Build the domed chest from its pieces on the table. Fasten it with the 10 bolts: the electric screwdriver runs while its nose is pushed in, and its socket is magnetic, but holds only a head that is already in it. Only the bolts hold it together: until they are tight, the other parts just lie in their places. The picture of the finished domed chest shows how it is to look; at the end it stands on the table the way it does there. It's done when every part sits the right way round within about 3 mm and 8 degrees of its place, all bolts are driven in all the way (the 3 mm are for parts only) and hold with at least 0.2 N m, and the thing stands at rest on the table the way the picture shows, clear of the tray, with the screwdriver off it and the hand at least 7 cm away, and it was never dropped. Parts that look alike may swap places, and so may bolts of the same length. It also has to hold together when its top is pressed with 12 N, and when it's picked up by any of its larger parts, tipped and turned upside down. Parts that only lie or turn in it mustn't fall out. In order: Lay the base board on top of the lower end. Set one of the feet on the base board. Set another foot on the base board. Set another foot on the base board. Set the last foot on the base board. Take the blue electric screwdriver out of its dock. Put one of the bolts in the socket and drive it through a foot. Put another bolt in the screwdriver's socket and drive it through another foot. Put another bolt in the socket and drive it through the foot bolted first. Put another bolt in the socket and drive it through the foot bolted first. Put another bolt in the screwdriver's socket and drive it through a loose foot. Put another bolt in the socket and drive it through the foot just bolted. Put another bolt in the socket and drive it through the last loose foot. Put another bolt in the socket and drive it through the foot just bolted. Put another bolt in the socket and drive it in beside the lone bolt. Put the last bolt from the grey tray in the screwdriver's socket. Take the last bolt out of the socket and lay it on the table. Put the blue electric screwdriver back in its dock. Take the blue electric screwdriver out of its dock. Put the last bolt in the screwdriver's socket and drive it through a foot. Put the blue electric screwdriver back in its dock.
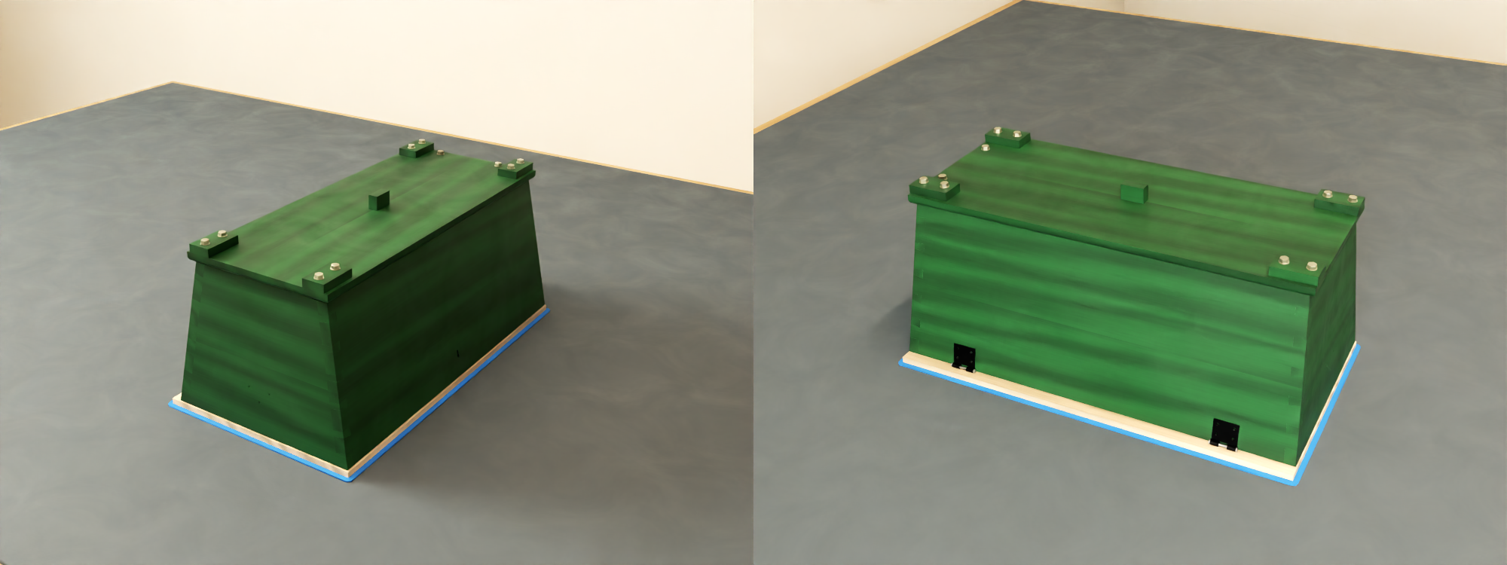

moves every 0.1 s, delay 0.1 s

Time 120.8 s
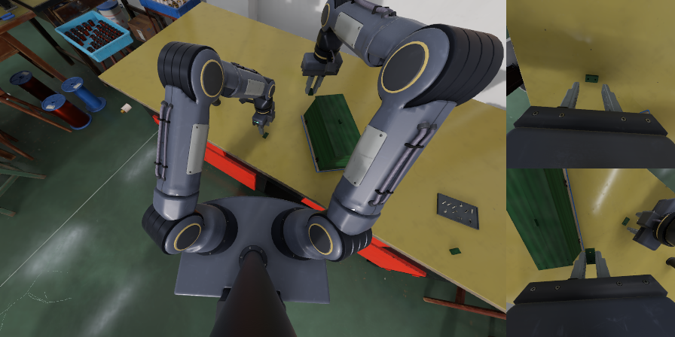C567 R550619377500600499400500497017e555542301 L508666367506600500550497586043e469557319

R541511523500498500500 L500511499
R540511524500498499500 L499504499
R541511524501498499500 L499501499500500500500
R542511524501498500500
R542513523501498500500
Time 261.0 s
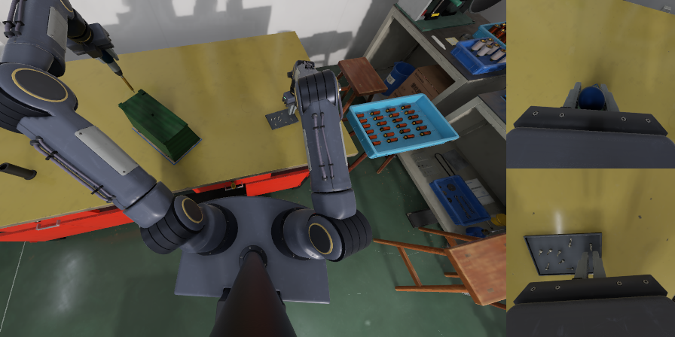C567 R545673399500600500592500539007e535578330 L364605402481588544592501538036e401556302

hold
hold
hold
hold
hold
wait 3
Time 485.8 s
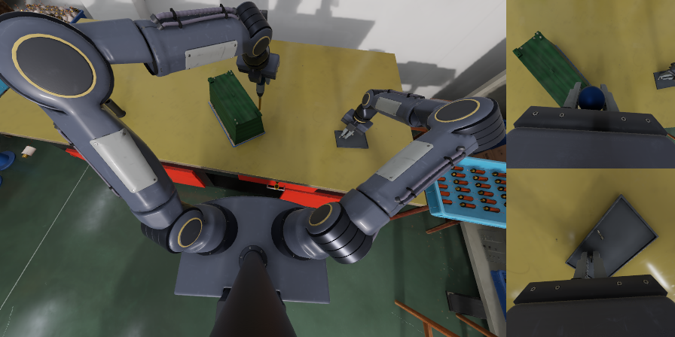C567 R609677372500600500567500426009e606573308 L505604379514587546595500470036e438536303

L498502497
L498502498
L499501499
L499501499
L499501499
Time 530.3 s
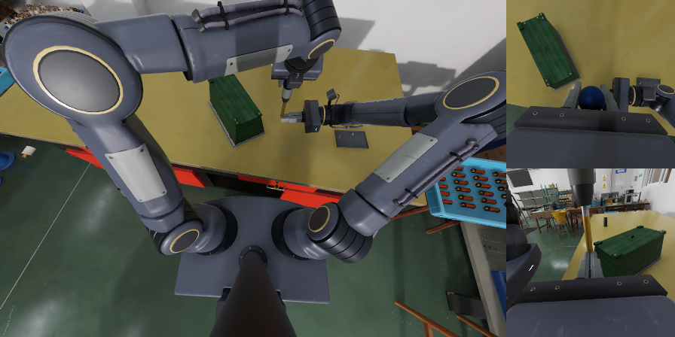C567 R523626357401515504504500600008e595557305 L523592361503587549600499495036e452532296

hold
R500499499
R505499499 L498498499
R513499499502500499500 L497497500
R525499499508498497500 L493498505500502500500
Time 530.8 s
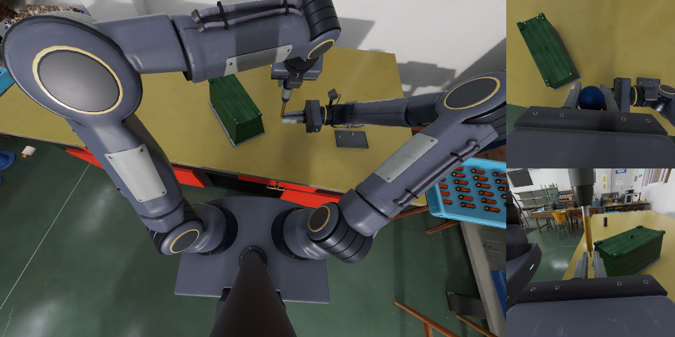C567 R525626357401515504504500600010e596557305 L523592361503587549600499495036e452532296

R535501499516496494500 L486499512500505500500
R536505501525494490500 L478503522500508500500
R532510502533491486500 L471507530500510500500
R528513502537488484500 L468512533500511500500
R525514502538486484500 L469515531500511500500
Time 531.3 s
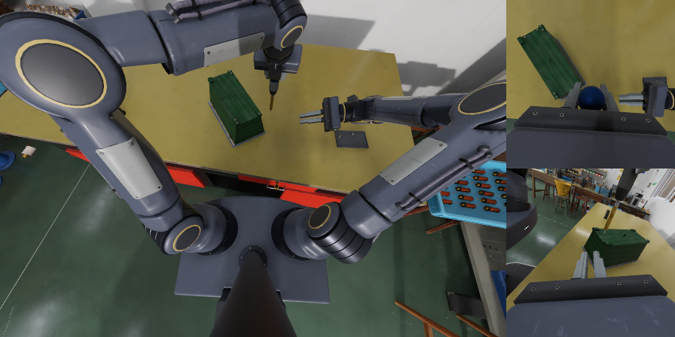C567 R542629358405531503489458590010e599556300 L512594372509587548598500482035e446533298

R523514503538483484500 L475517524500509500500
R522514503538481484500 L481519518501506500500
R521513503536479484500 L490515510501503500500
R522514504535478484500 L495509503
R522514504533476484500 L498503499
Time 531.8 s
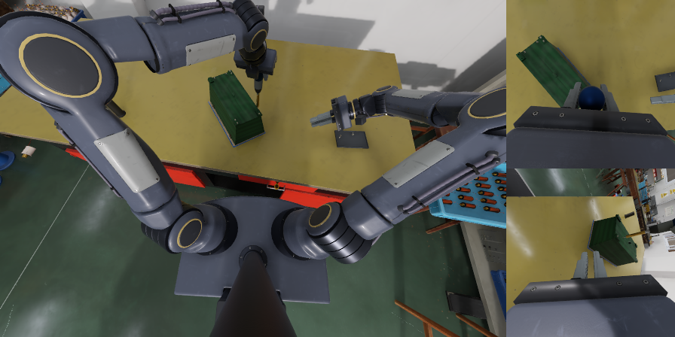C567 R555637360417556503448421532010e600555297 L503604383515587547595500470036e439536302

R523514504531474484500 L499500499
R523514504530472484500
R523514504529470484500
R523513504527468485500
R523512504526466485500
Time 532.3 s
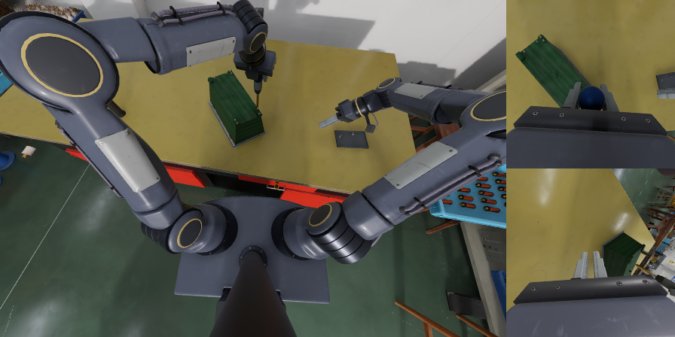C567 R568645363435576502431442457010e602556297 L503605383514587547595500470036e439536303

R522512504524466485500
R522513504522465484500
R522513504520463484500
R522512504518462485500
R524512504516461485500
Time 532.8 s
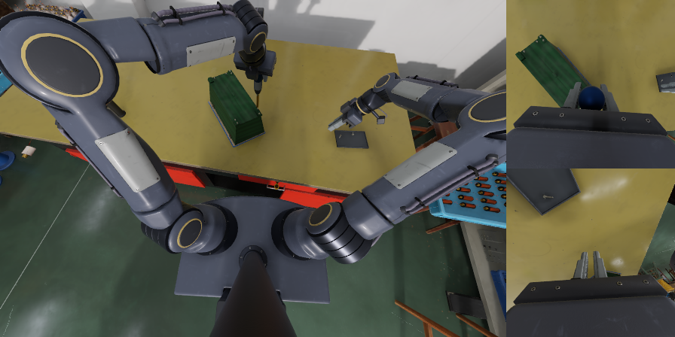C567 R581652366458591501471487405010e603558298 L503605383514587547595500470036e439536303

R525513504513460485500
R524513504511460485500
R523514504509460485500
R523517503507460486500
R522519503505462487500
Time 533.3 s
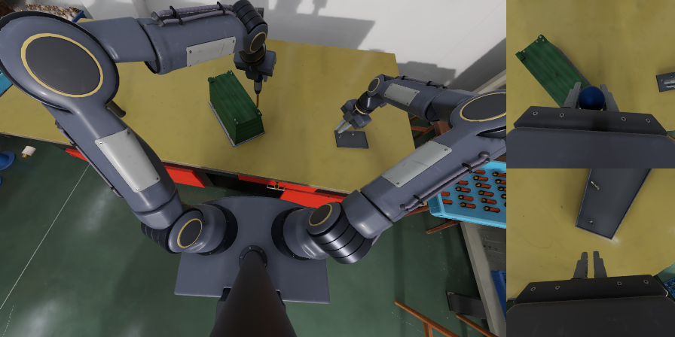C567 R595661368485599499545506411010e604562301 L503605383514587547595500470036e439536303

R517522503503470489500
R512524502501478492500
R506519500501488495500
R502512499
R500505499
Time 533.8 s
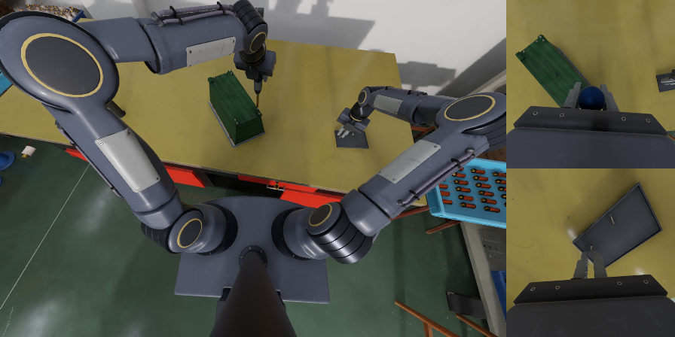C567 R602672369500600500579500438010e605568305 L503605383514587547595500470036e439536302

hold
R499499499500500500500
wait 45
R500499500 L499499498
R501499501
R502500503 L499500498
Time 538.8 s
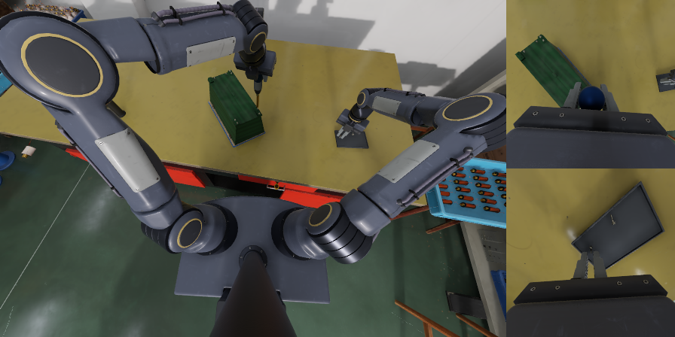C567 R602673370500600500579500438010e605569306 L503605383514587547595500470036e439536303

R504501504500501500500 L498501498
R504502504 L498502498
R503504503 L499501498
R501504501 L499501499
R500504500
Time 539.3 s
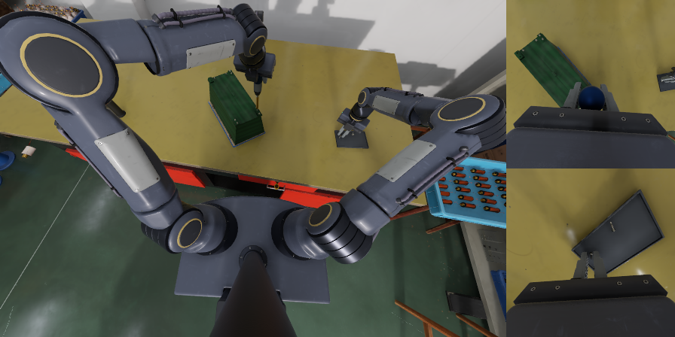C567 R604675372500600500578500437010e605571307 L503606383514587547595500470036e439536302

R499504499 L499500499
R499503499 L500500499
L500500500
hold
L499499500
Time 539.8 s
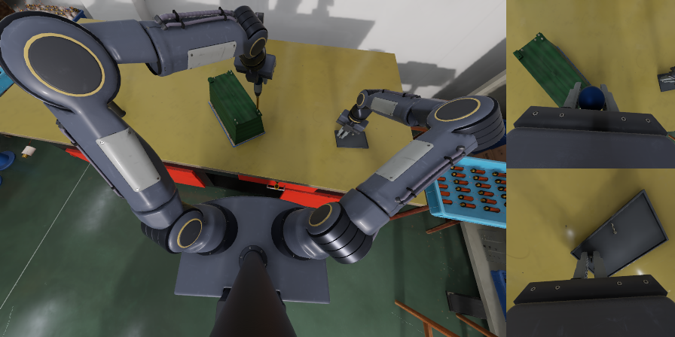C567 R604677372500600500578500437010e606572308 L503607383514587547595500470036e439536303

L499500499
hold
L499500499
hold
hold
